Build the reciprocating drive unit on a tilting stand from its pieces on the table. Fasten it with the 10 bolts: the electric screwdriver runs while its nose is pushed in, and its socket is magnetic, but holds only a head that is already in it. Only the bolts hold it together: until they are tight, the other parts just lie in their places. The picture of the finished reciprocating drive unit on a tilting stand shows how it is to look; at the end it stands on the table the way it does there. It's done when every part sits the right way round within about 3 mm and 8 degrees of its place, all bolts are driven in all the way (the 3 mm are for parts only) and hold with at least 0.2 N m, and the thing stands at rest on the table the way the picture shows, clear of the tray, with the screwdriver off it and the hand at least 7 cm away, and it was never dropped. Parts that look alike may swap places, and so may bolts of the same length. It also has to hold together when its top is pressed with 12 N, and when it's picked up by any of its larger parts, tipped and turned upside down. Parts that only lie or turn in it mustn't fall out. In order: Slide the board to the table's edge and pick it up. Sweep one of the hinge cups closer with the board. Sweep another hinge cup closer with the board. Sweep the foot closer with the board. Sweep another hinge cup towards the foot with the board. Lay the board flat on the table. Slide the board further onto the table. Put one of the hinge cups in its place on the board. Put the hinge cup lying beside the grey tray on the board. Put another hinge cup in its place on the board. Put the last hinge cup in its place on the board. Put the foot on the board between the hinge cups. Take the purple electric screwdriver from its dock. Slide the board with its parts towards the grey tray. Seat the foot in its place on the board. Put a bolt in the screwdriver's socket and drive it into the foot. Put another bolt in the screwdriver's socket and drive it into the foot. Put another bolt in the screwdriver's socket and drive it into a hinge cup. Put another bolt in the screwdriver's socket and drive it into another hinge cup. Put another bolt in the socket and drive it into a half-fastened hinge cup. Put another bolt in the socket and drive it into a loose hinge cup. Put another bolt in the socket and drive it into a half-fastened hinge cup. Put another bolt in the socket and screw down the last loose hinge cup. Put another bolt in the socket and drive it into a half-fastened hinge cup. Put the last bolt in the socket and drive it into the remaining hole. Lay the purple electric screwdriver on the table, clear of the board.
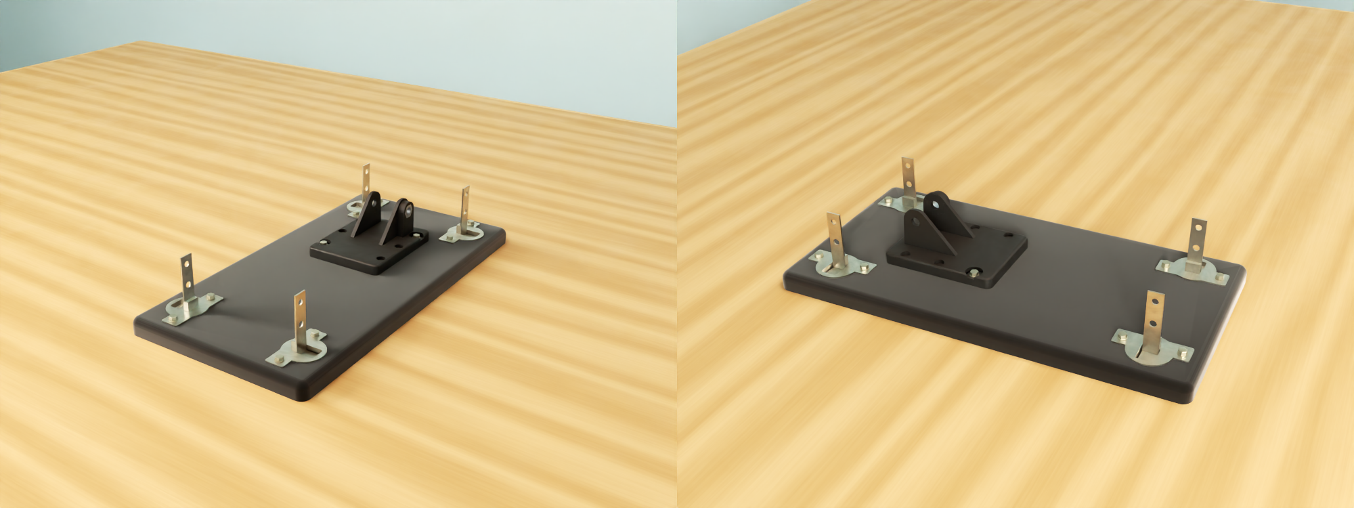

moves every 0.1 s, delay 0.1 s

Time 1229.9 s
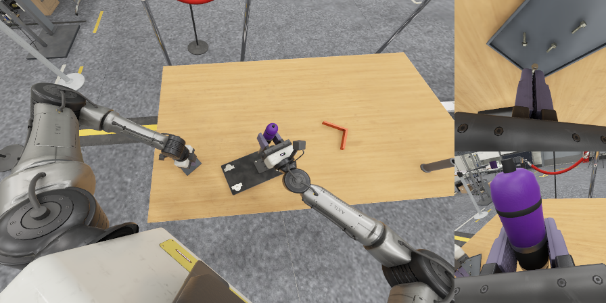C569 R532617313457498590590499543036e609606214 L458677306520598495509504599002e382589320 E534568

L530494503487466491500
L531496502485464490500
L531497502483463490500e507509502
L530497503481464491500
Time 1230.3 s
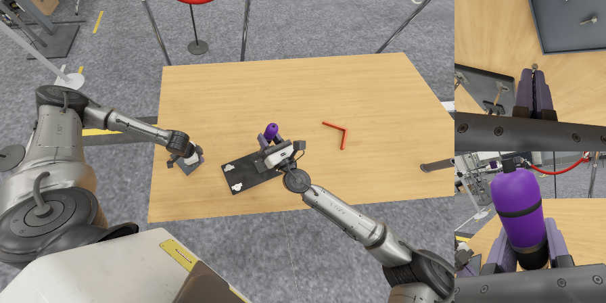C569 R533617313457498590590499543036e609606214 L471675307537592490461525589002e385592320 E534568

L531496503479465491500
L532496502478466492500
L532496502476467492500
L532496502474468492500
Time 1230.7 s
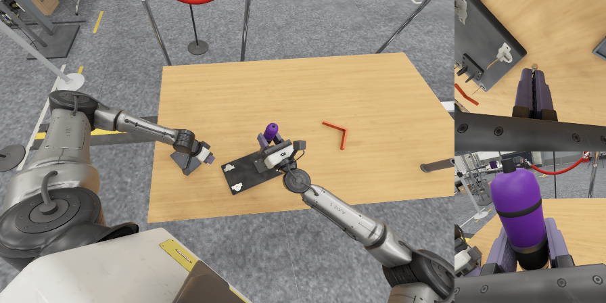C569 R533617313457498590590499543036e609606214 L485674307554583485430554546002e389598320 E534568

L531496503473469493500
L530496503471470494500
L530496503470472494500e513514500
L529496503469474494500
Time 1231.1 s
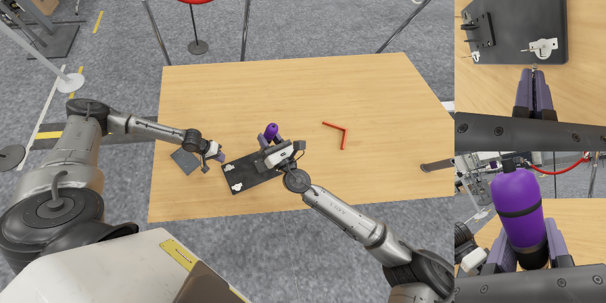C569 R533617313457498590590499543036e609606214 L497672308568571482427568492002e392604320 E534568

L529496503467475495500
L529497503466476495500
L530497503465478495500
L530497503465481495500
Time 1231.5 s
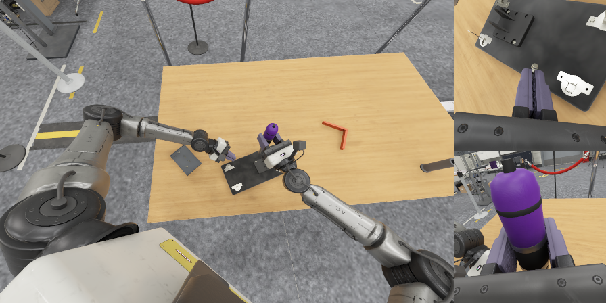C569 R533618313457498590590499543036e609606214 L510670309581555479446554436002e399611320 E534568

L530495503466483496500
L529494501468485496500
L527494500475489497500
L524496499483493498500
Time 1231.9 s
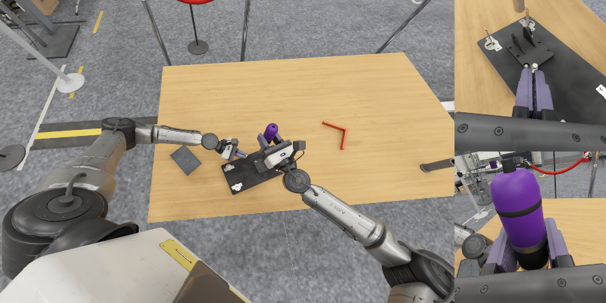C569 R533618313457498590590499543036e609606214 L524668310590537477471510405002e408625314 E534568

L521496499492496499500
L517495498
L511496498500500500500
L507498499
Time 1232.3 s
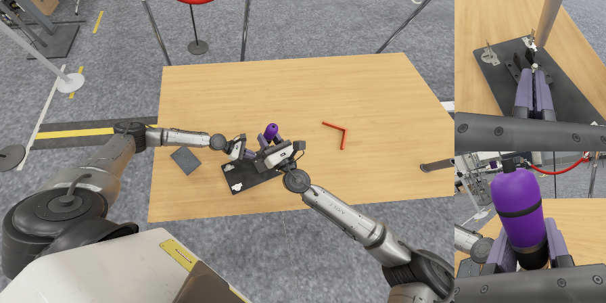C569 R533618313457498590590499543036e609606214 L532667310592533477476500403002e413626315 E534568

L503500499
hold
hold
hold
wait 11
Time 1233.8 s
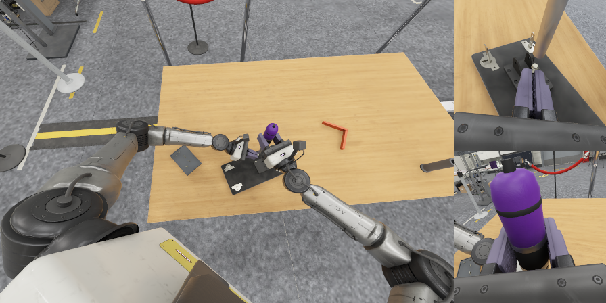C569 R533618313457498590590499543036e609606214 L534666309592533477476500403002e415625316 E534568

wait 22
R500501500
R500504500
R500505500
R500505500
R500505500 L500499500
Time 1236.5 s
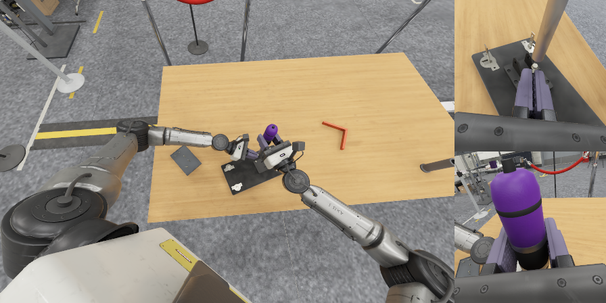C569 R533619313457498590590499543036e609608213 L534666309591533477476500403002e415625316 E534568

R500504500
R500503500
R499502500
R499502500
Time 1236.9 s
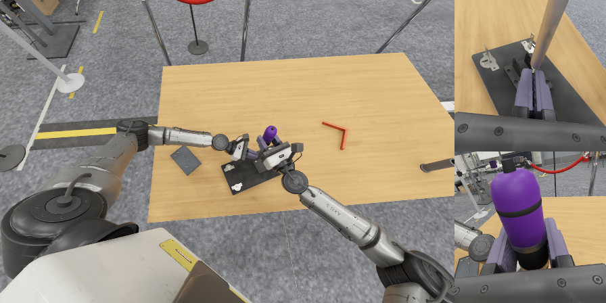C569 R533621313457498590590499543036e608610213 L534666309591533477476500403002e414625316 E534568

R500502500
R500502500
R500499500 L500499500
hold
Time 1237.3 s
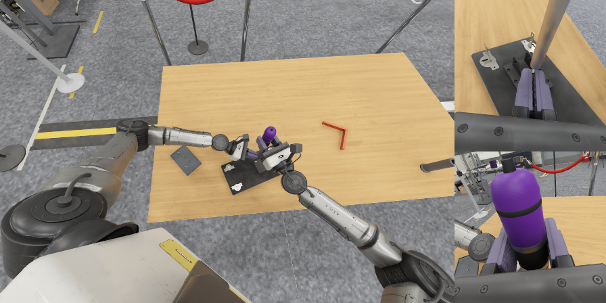C569 R532622313457498590590499543036e608610212 L534666309591534477476500403002e415625316 E534568

hold
hold
hold
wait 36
R501500501500503500500
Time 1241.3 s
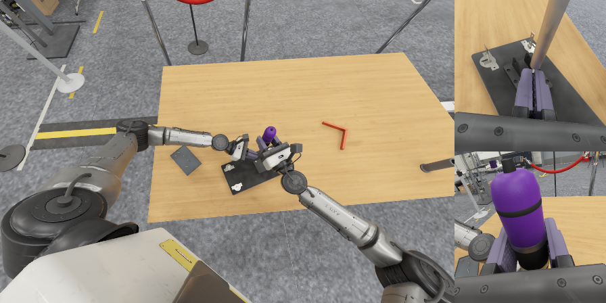C569 R532622313457498590590499543036e608610213 L534666309591533477476500403002e414625316 E534568

R502500502500510500500
R503500502500517500500
R503501502500519500500
R503501502500519500500
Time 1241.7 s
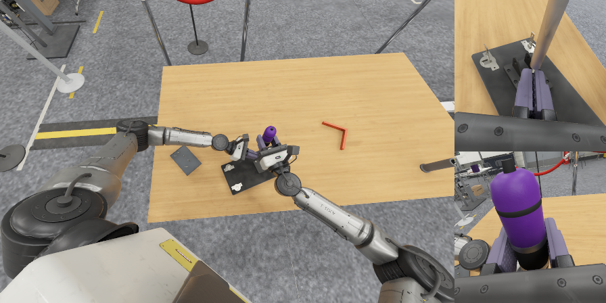C569 R533622314474498596596499526036e607610215 L534666309591533477476500403002e414625316 E534568

R502500500501519499500
R504500500501520500500
R504500501500520500500
R503500501500519500500
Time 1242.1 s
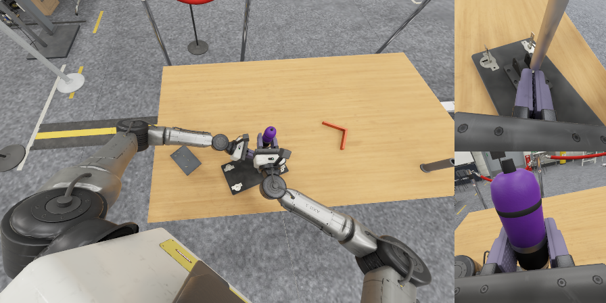C569 R535622314506498600600499494036e599617221 L534666309591533477476500403001e414625316 E534568

R503500500501519500500
R503500499501519500500
R504500500500519500500
R504500500500519500500
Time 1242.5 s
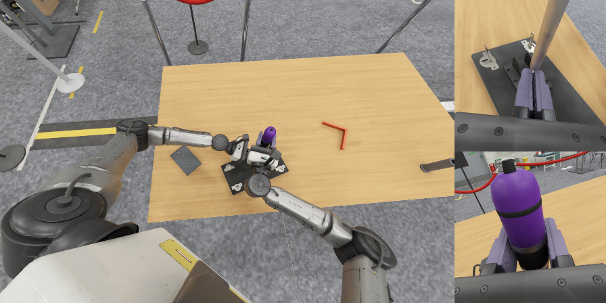C569 R536622314531498595595499469036e592623224 L534666309591533477476500403002e414625316 E534568

R504500500500519500500
R502500499500519499500
R502500499500519499500
R502500499500514500500
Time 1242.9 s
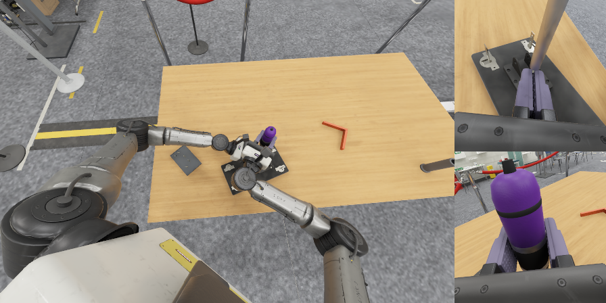C569 R538623313559498580580499441036e579630231 L534666309591534477476500403001e414625316 E534568

R501500500500502500500
R500500501500492500500
R500500501500490500500
R498500501500492499500
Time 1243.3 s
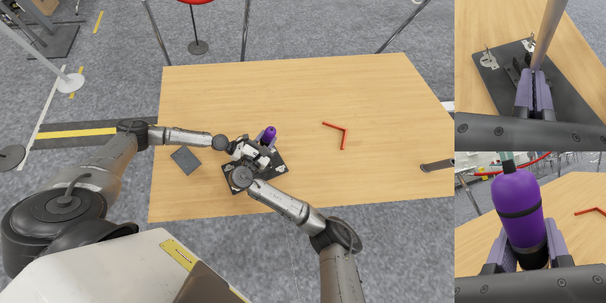C569 R538623313557499582582499443036e579630231 L534666309591534477476500403001e414625316 E534568

R498500501
hold
hold
R500499500
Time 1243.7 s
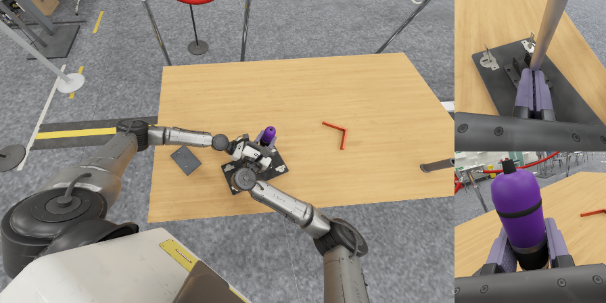C569 R537623314553498585585498447036e581629229 L534666309591533477476500403001e414625316 E534568

hold
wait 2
R501499499501500501500
hold
hold
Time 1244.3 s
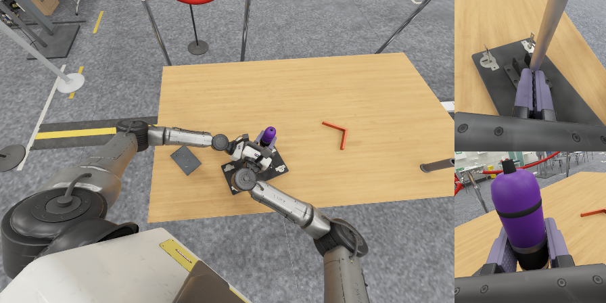C569 R538623313553498585585499447036e581629229 L534666309591533477476500403002e414625316 E534568

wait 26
L500500501500500500514
L500501500500500500509
hold
hold
hold
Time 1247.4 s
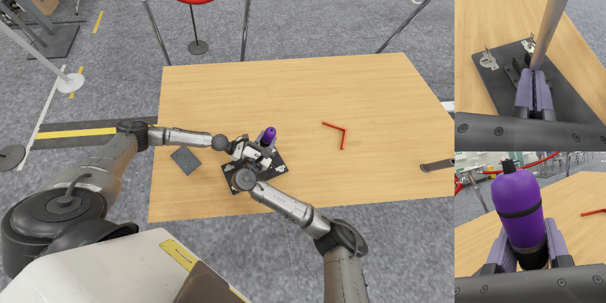C569 R537623313553498585585500447036e582629229 L533666309592533477476500403009e414626316 E534568

L501500501
hold
hold
hold
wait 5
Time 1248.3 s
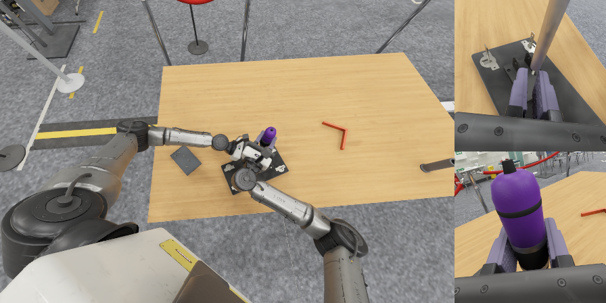C569 R537623313553498585585500447036e581629229 L534666309592533477476500403011e414626316 E534568

hold
hold
hold
hold
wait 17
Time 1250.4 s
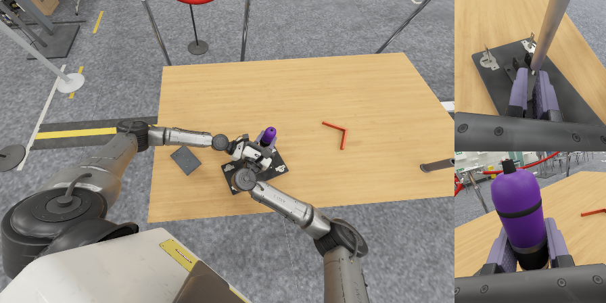C569 R537623313553498585585500447036e581629229 L534666309592533477476500403011e414626316 E534568

hold
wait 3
R500498501 L499500500
R500497500 L497501500
R499496499500499500500 L492502502
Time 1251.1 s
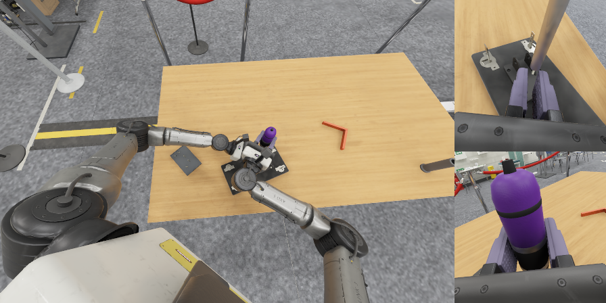C569 R537622313553498585585500447036e582629229 L533666309592533477476500403011e414626315 E534568

R497496498499498500500 L487502503
R491499493499495500500 L483503504
R484505488498491500500 L482502505
R478512481498488500500 L486502503
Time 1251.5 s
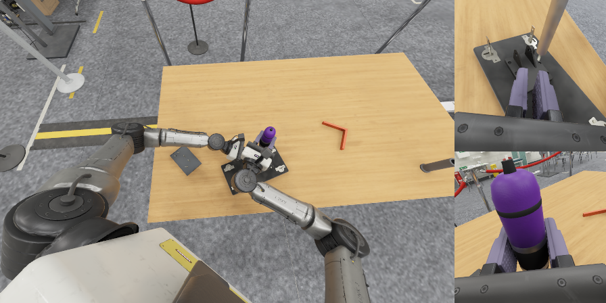C569 R536621312550499587587499450036e582629229 L529667310592533477476500403011e410626314 E534568

R475516477498485501500 L491501502
R473515475498484501500 L496499501
R472512473499484500500 L499499500
R471508472500485500500e506502489 L500500497502504503500
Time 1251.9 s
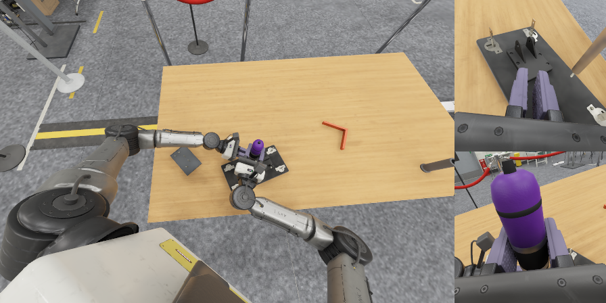C569 R523628301528502596596499472036e585632221 L524667311591533477476500403011e405626312 E534568

R472505470501485500500 L501502492505508506500
R474502471502486500500 L502502486509515509500
R476502472502487500500 L501504478511523513500
R481505477502490500500e503503492 L499504474513529516500
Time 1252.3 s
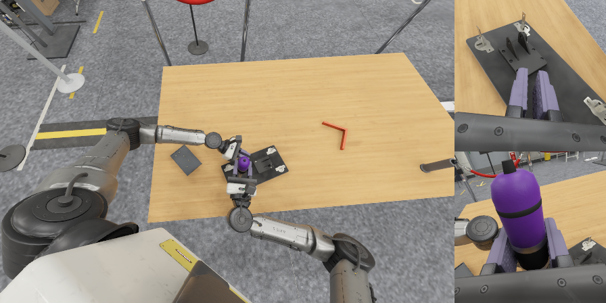C569 R509634289506501600600499494036e585637218 L522672308583545467460506408011e410621321 E534568

R487509483502493500500 L499504473514532517500
R494514490502496500500 L499504473512533516500
R498519496 L499505473510533515500e544486513
R500521499500499500500 L498509478507528512500
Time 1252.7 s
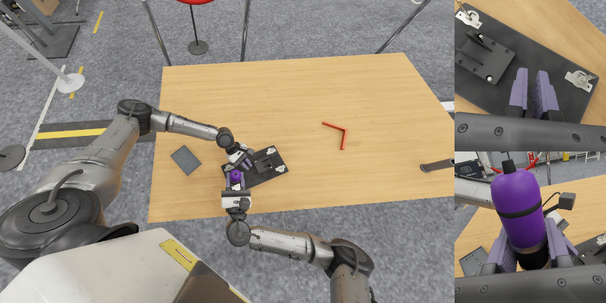C569 R504638283497498600600499503036e586638216 L522673298553567448426507433011e421615327 E534568

R500519501 L498513485505521509500
R500514501 L498519491502512505500
R500508500 L499522497501505502500
R500504500 L499520500
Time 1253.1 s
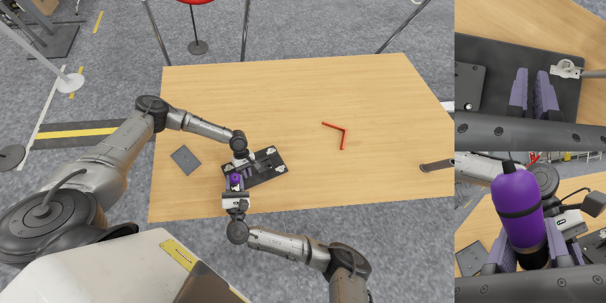C569 R504646283496498600600499504036e585640213 L521679291526577441408500460011e434614329 E534568

L500515500
L501510500
L501506500
L501504500
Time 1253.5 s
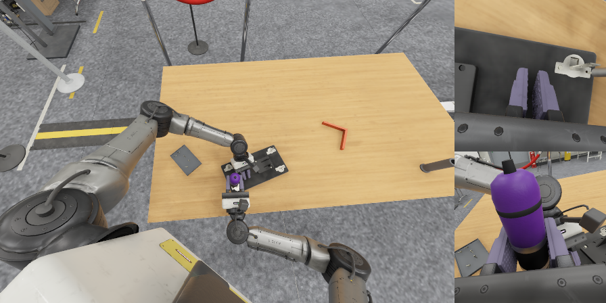C569 R504647283496498600600499504036e585640213 L521686291525577441408500461011e436618327 E534568

hold
hold
hold
hold
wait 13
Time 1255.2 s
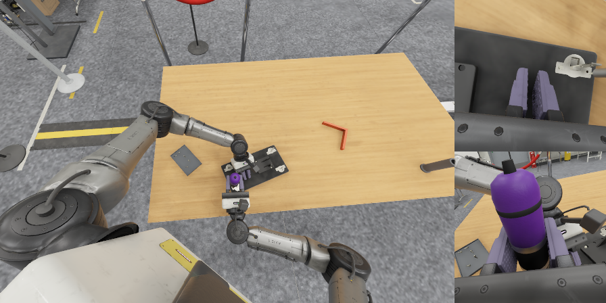C569 R504647283496498600600499504036e585640213 L521686291525577441408500461011e436618327 E534568

hold
hold
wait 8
R501499499
R502500498
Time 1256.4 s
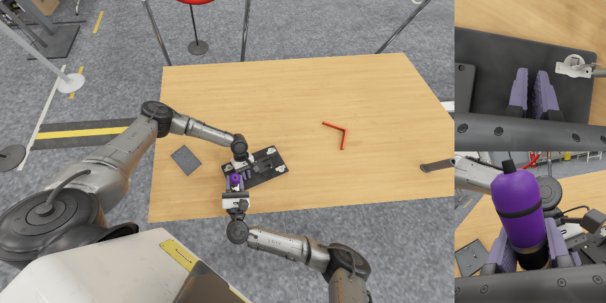C569 R504647283496498600600499504036e585640213 L521686291525577441408500461011e436618327 E534568

R502502498
R501502498e501499502
R501502499
R501501500
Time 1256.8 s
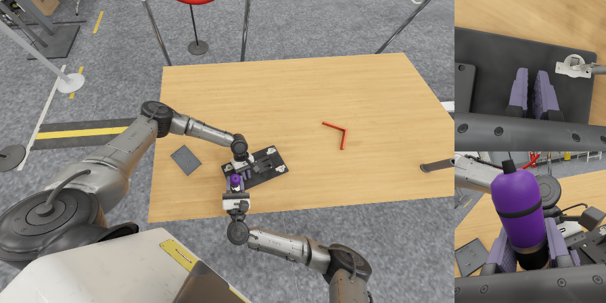C569 R505648282496498600600499504036e585640213 L521686291525577441408500461011e436618327 E534568

R500501500
R500501500
R500502500
R501499500 L501500500500500500500
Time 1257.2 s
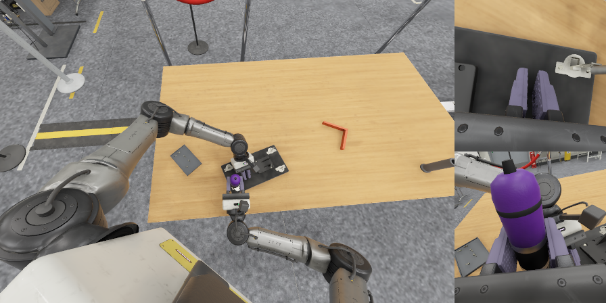C569 R507645281497498600600499503036e586637211 L523683289524577441408500462011e438614326 E534568

hold
hold
hold
hold
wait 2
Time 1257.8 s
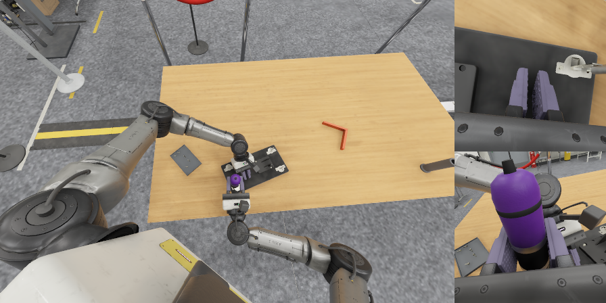C569 R507645281497498600600499503036e586637211 L523683289524577441408500462011e438614326 E534568

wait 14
R499500501
hold
R500499501
R500499501
R500499501
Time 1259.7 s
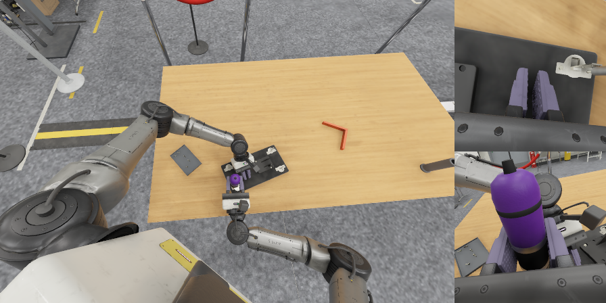C569 R507645281497498600600499503036e586637211 L523683289524577441408500462011e438614326 E534568

hold
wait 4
R500501500
R500502500
R500502500
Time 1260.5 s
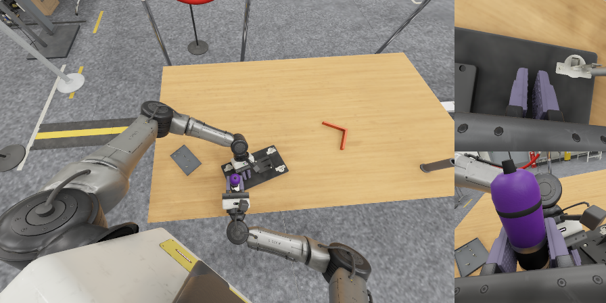C569 R506645281497498600600499503036e586637211 L523683289524577441408500462011e438614326 E534568

R500502500
R500502500
hold
hold
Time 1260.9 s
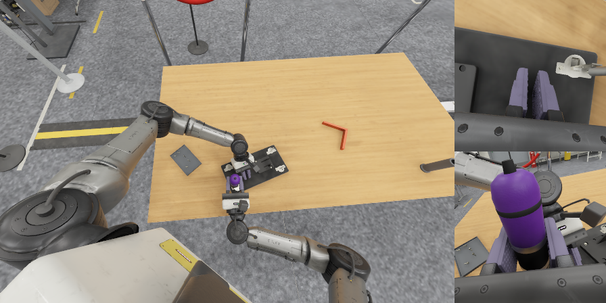C569 R506646281497498600600499503036e586637210 L523683289524577441408500462011e438614326 E534568

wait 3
R500500500
R500502500
R500503500
R500504500
hold
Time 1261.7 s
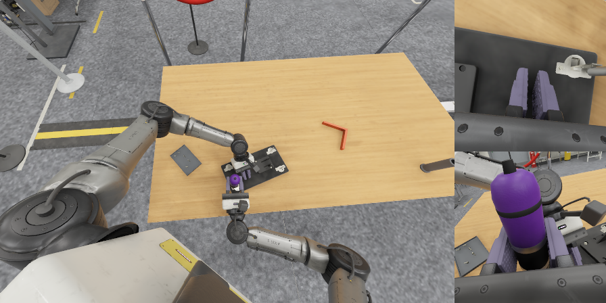C569 R506647281497498600600499503036e586637210 L523683289524577441408500462011e438614326 E534568

R500503500
hold
R500503500
hold
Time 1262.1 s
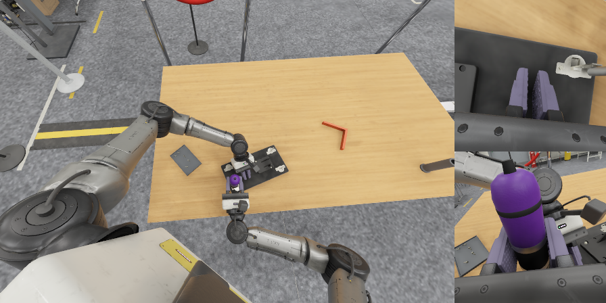C569 R506647281497498600600499503036e586637210 L523683289524577441408500462011e438614326 E534568

R500503500
hold
R500503500
hold
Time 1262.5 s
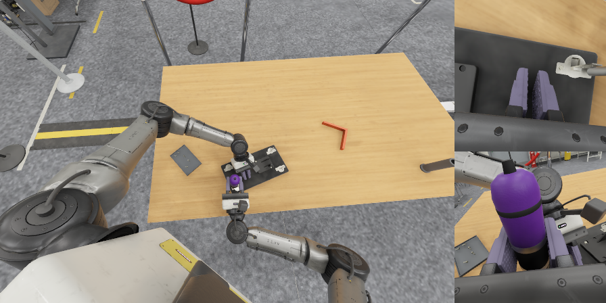C569 R506647281497498600600499503036e586638210 L523683289524577441408500462011e438614326 E534568

R500503500
hold
R500503500
hold
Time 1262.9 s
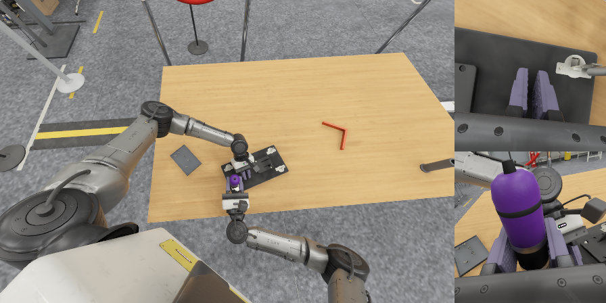C569 R506648281497498600600499503036e585638210 L523683289524577441408500462011e438614326 E534568

R500504500
hold
hold
hold
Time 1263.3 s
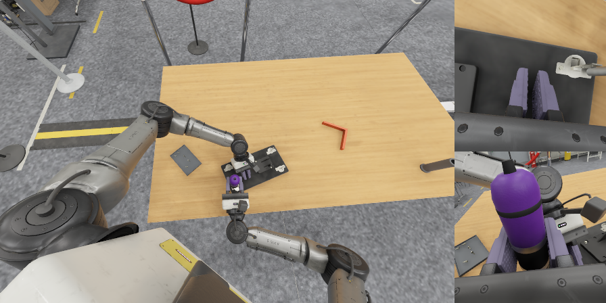C569 R506648281497498600600499503036e585638210 L523683289524577441408500462011e438614326 E534568

hold
hold
R501504500
hold
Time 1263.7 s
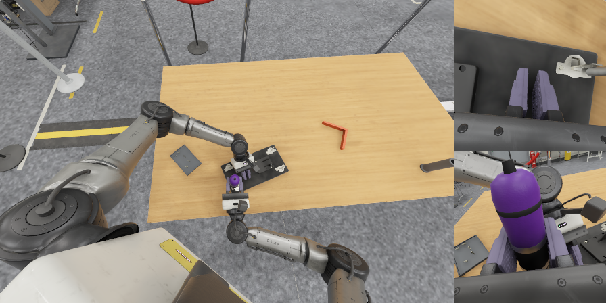C569 R506648281497498600600499503036e585638210 L523683289524577441408500462011e438614326 E534568

hold
hold
hold
hold
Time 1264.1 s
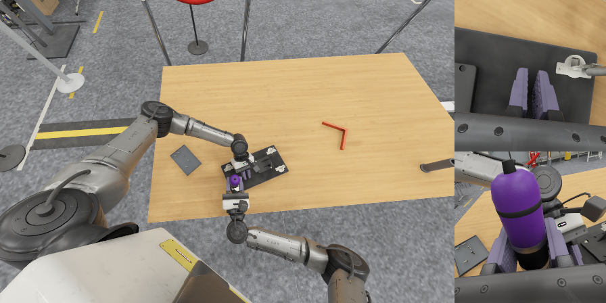C569 R507648281497498600600499503036e585638210 L523683289524577441408500462011e438614326 E534568

R500504500
hold
hold
hold
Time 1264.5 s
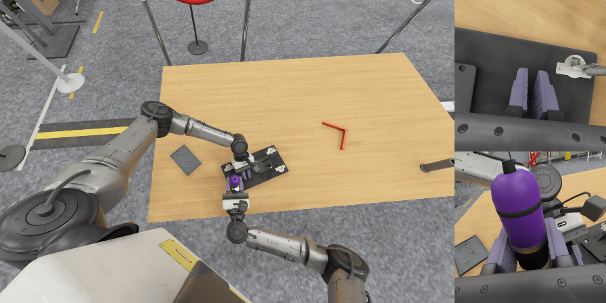C569 R506648281497498600600499503036e585638210 L523683289524577441408500462011e438614326 E534568

hold
R500504500
hold
hold
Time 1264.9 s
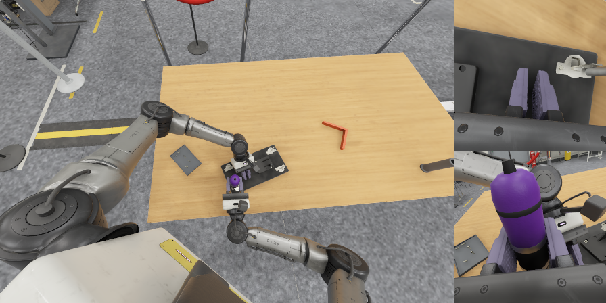C569 R506649281497498600600499503036e585638210 L523683289524577441408500462011e438614326 E534568

hold
hold
hold
R500504500
